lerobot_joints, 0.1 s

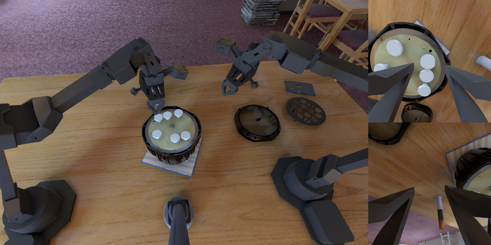R joints 44 -9 97 0 72 -1, 333 -203 253, 25 24 -94, -71 71 -1, 45. L joints 59 29 49 3 104 -16, 300 51 227, -5 0 -100, 97 25 -5, 46. Head -6 54. Camera -87 -8 659, 59 -6 -81, -10 -99 0
{"right_j1.pos": 44.4, "right_j2.pos": -9.0, "right_j3.pos": 96.8, "right_j4.pos": -0.1, "right_j5.pos": 72.2, "right_j6.pos": -0.9, "right_grip.pos": 68, "left_j1.pos": 59.2, "left_j2.pos": 28.5, "left_j3.pos": 48.6, "left_j4.pos": 2.6, "left_j5.pos": 104.4, "left_j6.pos": -15.7, "left_grip.pos": 70, "pan.pos": -5.9, "tilt.pos": 53.9}

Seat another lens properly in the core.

{"right_j1.pos": 44.4, "right_j2.pos": -9.0, "right_j3.pos": 96.8, "right_j4.pos": -0.1, "right_j5.pos": 72.2, "right_j6.pos": -0.9, "right_grip.pos": 68, "left_j1.pos": 60.2, "left_j2.pos": 28.6, "left_j3.pos": 50.9, "left_j4.pos": 0.5, "left_j5.pos": 101.5, "left_j6.pos": -16.2, "left_grip.pos": 70, "pan.pos": -5.9, "tilt.pos": 53.9}
